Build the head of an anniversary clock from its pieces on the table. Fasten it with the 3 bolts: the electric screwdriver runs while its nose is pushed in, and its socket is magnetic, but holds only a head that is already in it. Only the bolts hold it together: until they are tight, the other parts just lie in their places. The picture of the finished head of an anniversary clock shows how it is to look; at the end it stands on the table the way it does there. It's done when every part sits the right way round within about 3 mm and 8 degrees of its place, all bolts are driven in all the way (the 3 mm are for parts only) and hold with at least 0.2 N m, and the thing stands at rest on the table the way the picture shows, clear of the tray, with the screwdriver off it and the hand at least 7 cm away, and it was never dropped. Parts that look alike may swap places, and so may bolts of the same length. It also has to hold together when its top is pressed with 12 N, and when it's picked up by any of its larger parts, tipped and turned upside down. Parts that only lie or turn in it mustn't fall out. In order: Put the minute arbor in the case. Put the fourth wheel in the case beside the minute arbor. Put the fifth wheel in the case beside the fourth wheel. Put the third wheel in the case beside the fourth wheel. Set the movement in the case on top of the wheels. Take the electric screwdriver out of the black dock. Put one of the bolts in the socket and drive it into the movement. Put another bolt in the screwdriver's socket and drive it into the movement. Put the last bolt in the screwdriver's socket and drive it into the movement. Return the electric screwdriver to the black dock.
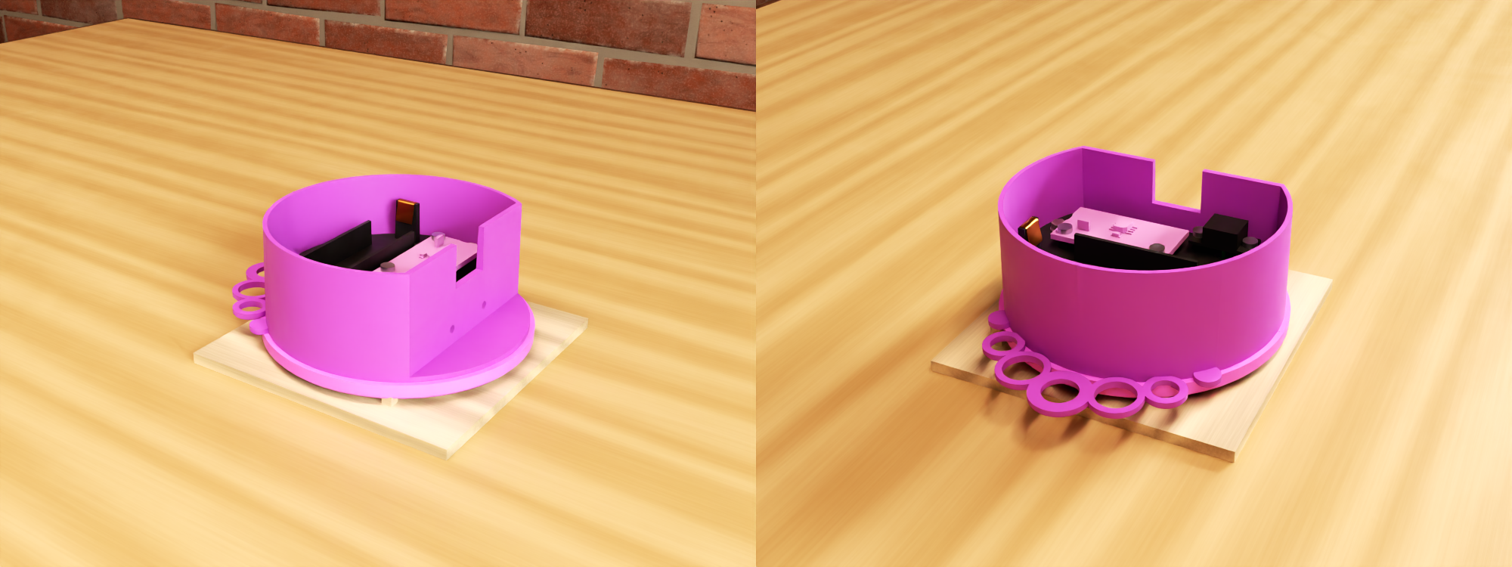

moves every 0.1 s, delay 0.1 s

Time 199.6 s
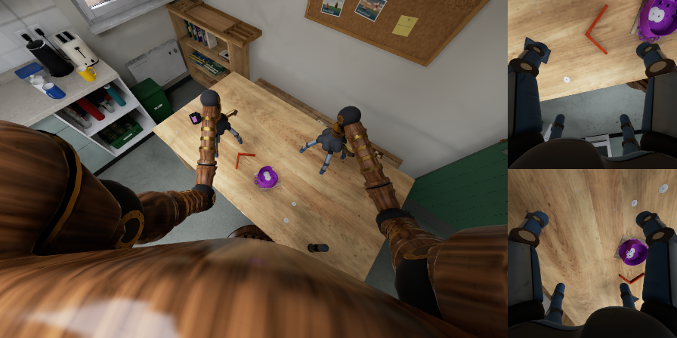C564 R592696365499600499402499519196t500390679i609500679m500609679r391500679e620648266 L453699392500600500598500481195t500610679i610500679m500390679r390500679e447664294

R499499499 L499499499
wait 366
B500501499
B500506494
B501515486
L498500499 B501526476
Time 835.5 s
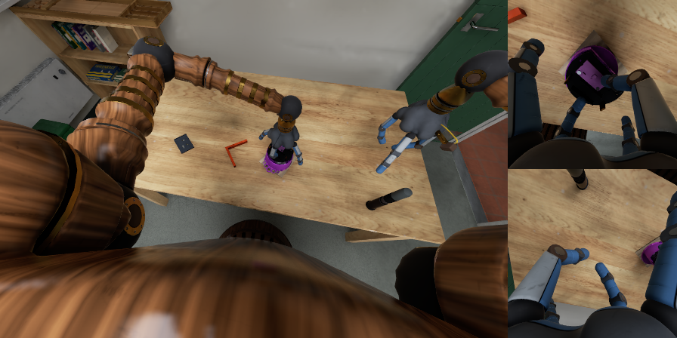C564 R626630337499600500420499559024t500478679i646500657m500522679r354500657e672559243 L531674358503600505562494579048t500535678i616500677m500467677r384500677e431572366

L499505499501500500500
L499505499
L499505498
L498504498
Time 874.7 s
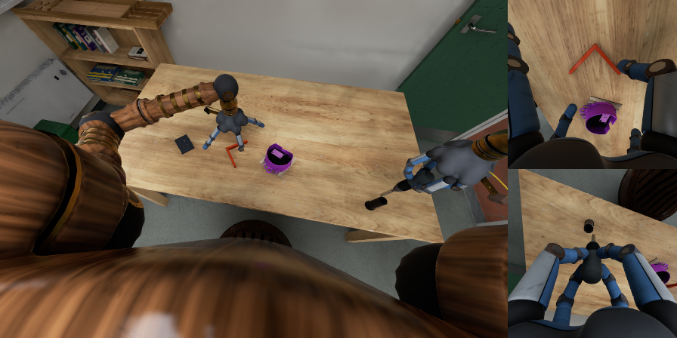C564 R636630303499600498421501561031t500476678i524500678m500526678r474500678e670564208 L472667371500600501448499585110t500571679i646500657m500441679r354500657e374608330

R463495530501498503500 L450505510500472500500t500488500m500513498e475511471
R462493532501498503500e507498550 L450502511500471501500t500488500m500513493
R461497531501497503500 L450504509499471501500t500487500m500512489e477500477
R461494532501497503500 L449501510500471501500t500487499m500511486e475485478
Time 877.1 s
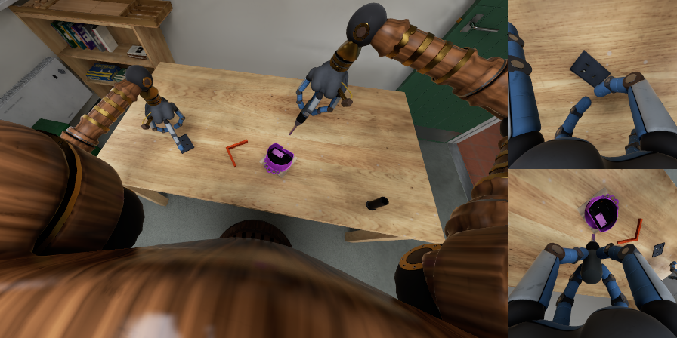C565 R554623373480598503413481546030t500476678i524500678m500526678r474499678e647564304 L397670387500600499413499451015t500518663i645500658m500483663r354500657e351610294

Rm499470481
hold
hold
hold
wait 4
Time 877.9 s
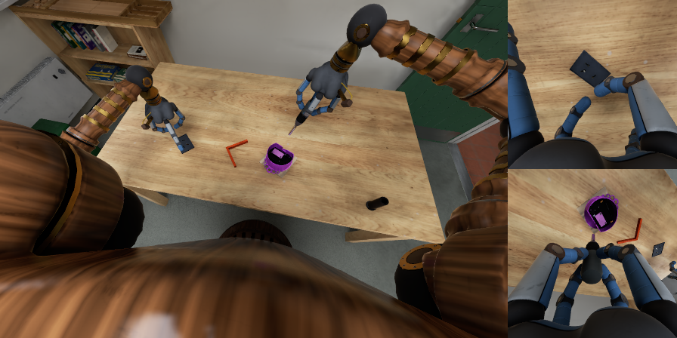C565 R553623373480598503413480546030t500476678i524500678m500525678r474499678e647564304 L397670387500600499413499451016t500518663i646500657m500483663r354500657e351610294

hold
hold
Ri470499482
hold
hold
hold
hold
hold
hold
hold
hold
hold
Rr529498483
hold
hold
hold
hold
hold
hold
hold
hold
hold
hold
hold
hold
hold
hold
hold
hold
hold
hold
Rm498470481
hold
hold
hold
hold
hold
hold
hold
hold
hold
hold
hold
hold
hold
hold
hold
hold
hold
Rm499470481
hold
hold
Rr529497483
hold
hold
Rr529498483
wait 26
Ri471499482
hold
hold
hold
hold
hold
hold
L501499499500499500500
L500503499500496500500t500498499i498500502m500504498r501500501
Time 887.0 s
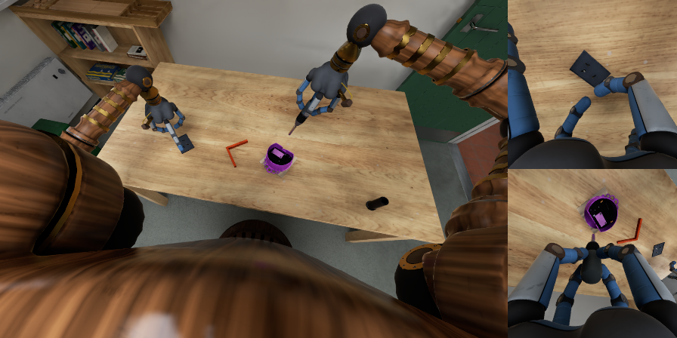C565 R553623373480598503413480546030t500476678i524499678m500525678r474499678e647564304 L397670387500600499413499450016t500518663i646500657m500483663r354500657e351610294

L499507500500491500500t500495497i493500506m500507495r504500504
L499513502500483500500t500493495i493500506m500511493r508500507
L500517504500477500500i492500506m500508495r509500507
L501520504500473501500t500503503i505500496m500495504r496500496
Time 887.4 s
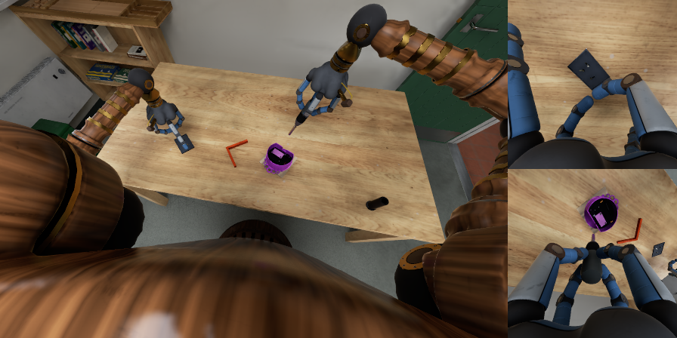C565 R553623373480598503413480546030t500476678i524499678m500525678r474499678e647564304 L396676388500600498427499431000t500511658i639500663m500492657r361500664e354616294

Rt500522487 L501522504500471501500m500492506r493500494
L500522504501471500500e514519501
L500521504501471500500
L500520504501473501500
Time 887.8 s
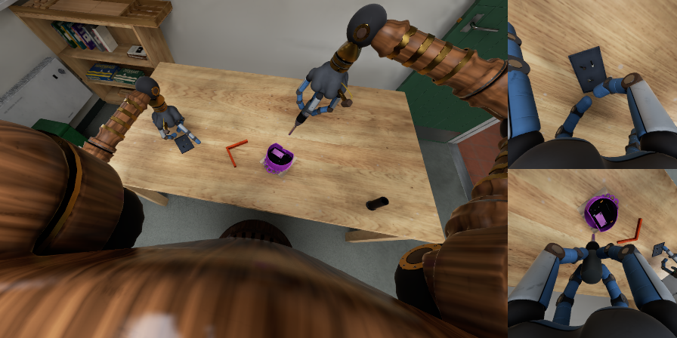C565 R553623373480598503413480546030t500476678i524500678m500525678r474499678e647564304 L396686390501600498464499407011t500516663i645500658m500485662r354500657e360624293

L501518503501476501500
L500512502501482500500
L500507501501489500500
hold
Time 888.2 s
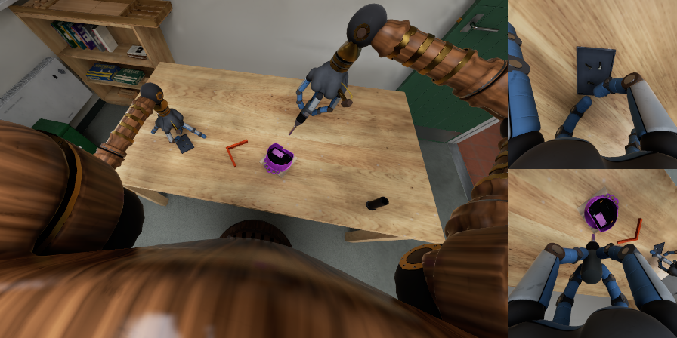C565 R553623373480598503413480546030t500476678i524500678m500525678r474499678e647564304 L396692392501600499490499400012t500516663i645500658m500484663r354500658e364630293

L501500499
hold
L501499499500500500500
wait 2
L500498499
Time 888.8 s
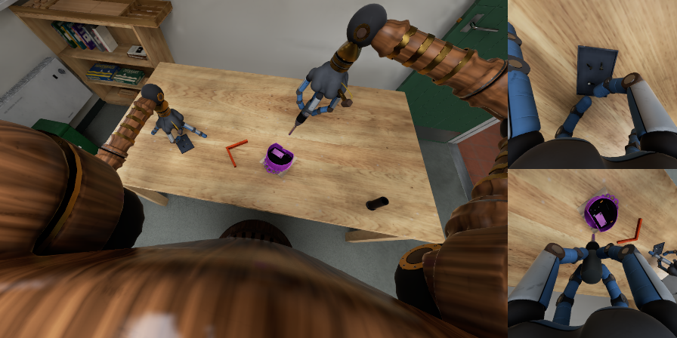C565 R553623373480598503413480546030t500476678i524500678m500525678r474499678e647564304 L396692392501600499492499400012t500516663i645500658m500484663r354500658e365631293

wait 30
Ri471498482
hold
Ri471498483
hold
hold
hold
hold
hold
hold
hold
hold
hold
Rr529498484
L501501499500493501500
Rm498470481 L501503498500483501500e507506501
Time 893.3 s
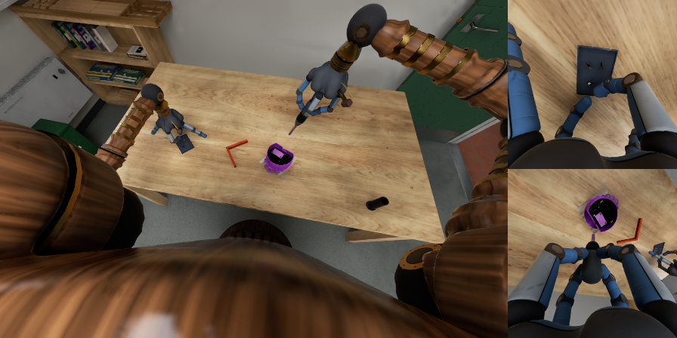C565 R553623373480598503413480546030t500476678i524499678m500525678r474499678e647564304 L396693392500600499497499400012t500516663i645500658m500484663r354500658e366631293

Rr529498483 L501505498500475500500
Ri471499483 L500506498501470500500
L500506499501470501500
L500505499500474501500e511511501
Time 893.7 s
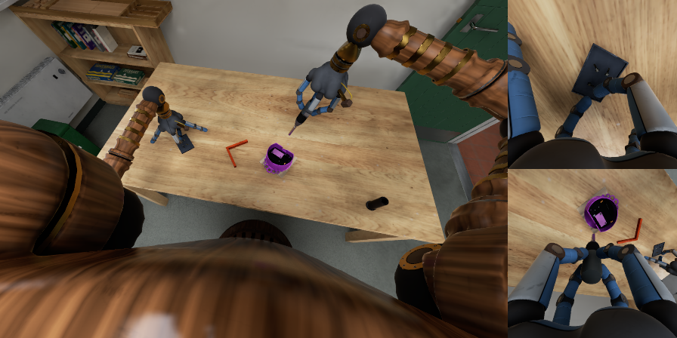C565 R553623373480598503413480546030t500476678i524499678m500525678r474499678e647564304 L396696392500600500538500407012t500516663i645500658m500484663r354500658e371638291

L500503499500483501500
hold
L501499498
hold
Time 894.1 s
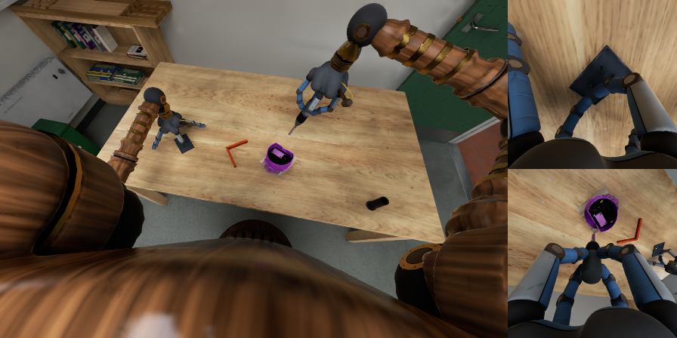C565 R553623373480598503413480546030t500476678i524499678m500525678r474499678e647564304 L396696392500600499551500414012t500516663i645500658m500484663r354500658e373639291

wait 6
Rm499470481
L500501499
L500505499
L500509499500500499500
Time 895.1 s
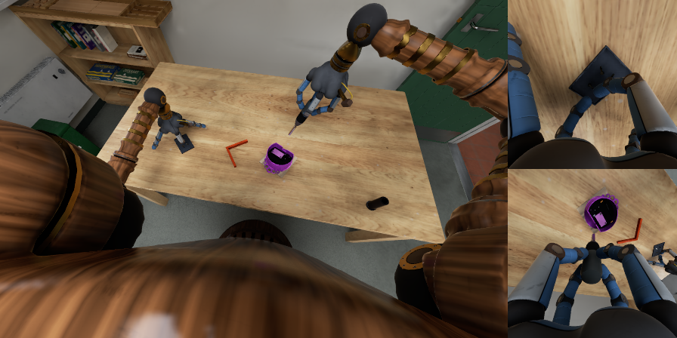C565 R553623373480598503413480546030t500476678i524499678m500525678r474499678e647564304 L396697392500600499551500414012t500516663i645500658m500484663r354500658e373639291

L500512499
L500511499
L501508499
L501505499
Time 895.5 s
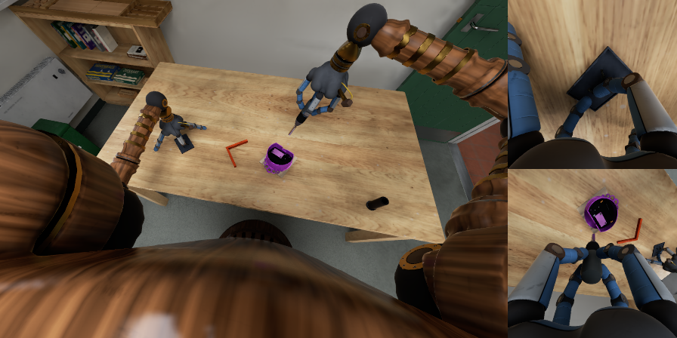C565 R553623373480598503413480546030t500476678i524499678m500525678r474499678e647564304 L396702392501600499551499414012t500516663i645500658m500484663r354500658e375641290

L501503499
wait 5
Lm500499501
hold
hold
Lt500496501m500504501
hold
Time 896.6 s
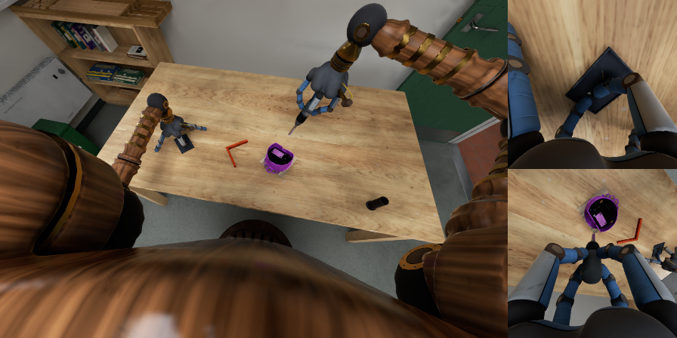C564 R553623373479598503413480546030t500476678i524499678m500525678r474499678e647564304 L395703392500600499551499414011t500516663i645500658m500485662r354500658e375641290

Lt500495500m500505500
L501501498t500495500m500505500
Lt500495500m500505500
Lt500501500m500500501
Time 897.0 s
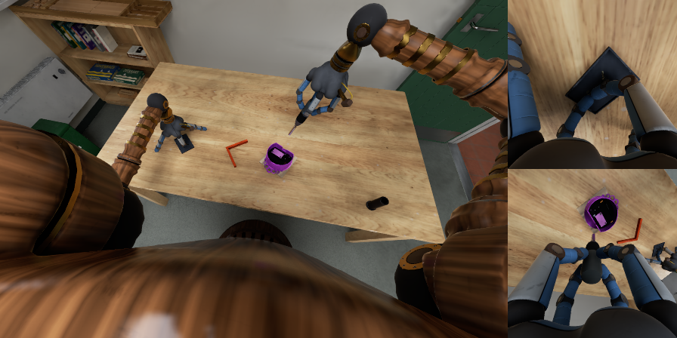C565 R553623373479598503413480546030t500476678i524499678m500525678r474499678e647564304 L395703392500600499551499414000t500508662i645500658m500491662r354500658e375641290

Lt500500498i499500501m500502497r502500502
L501501499t500498497i495500505m500504496r506500505
Li492500507r509500507
Lt500498499i492500507m500503498r508500507
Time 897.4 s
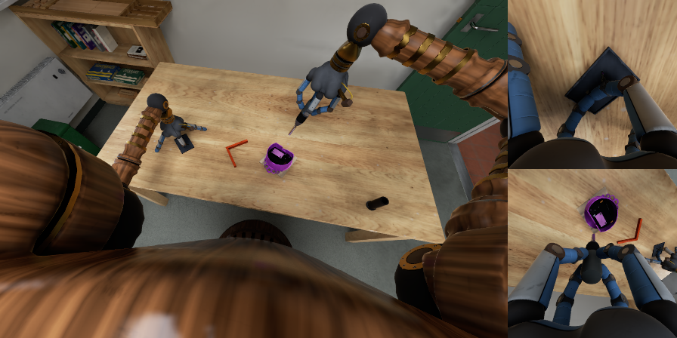C565 R553623373479598503413480546030t500476678i524499678m500525678r474499678e647564304 L396704391500600499551499414000t500509661i642500661m500492661r358500661e375641290

Li492500506r508500506
Lr508500506
hold
L500500499t500498499
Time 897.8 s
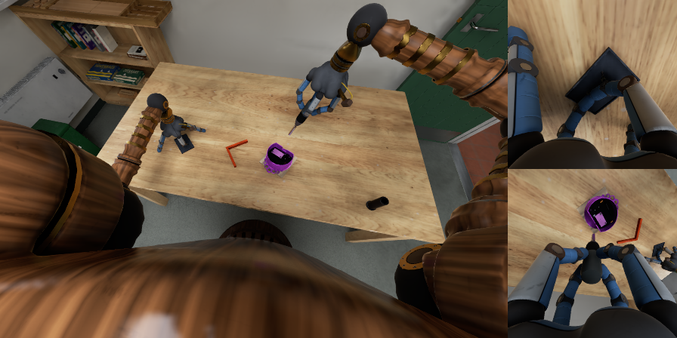C564 R553623373479598503413480546030t500476678i524499678m500525678r474499678e647564304 L396703392501600500551499414000t500509661i634500667m500492661r365500667e375641290

L500498499t500499500i499500500m500502499r504500503
L500495499i501500499r502500501
L499491498i503500498r500500499
L499487498i506500496m500501499r498500498e495493504
